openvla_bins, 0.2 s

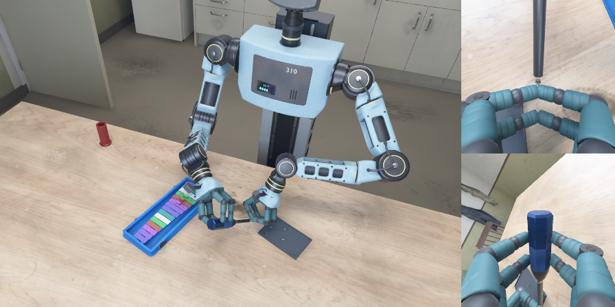R -25 195 1048, 41 84 -35, -70 54 47, 21, tips 19 -17 128, 19 20 131, -19 21 131, -19 -17 129. L 75 223 1188, -44 85 30, -65 -53 54, 0, tips 19 4 108, 19 -5 108, -19 -6 109, -19 5 108. Base. Camera 987, 3 -74 -67

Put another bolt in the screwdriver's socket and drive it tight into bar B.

128 128 128 128 128 128 14 128 128 128 128 128 128 128 128 128 128 128 128 128 128 127 128 128 127 0 128 128 128 128 128 128 128 128 128 128 128 128 128 128 128
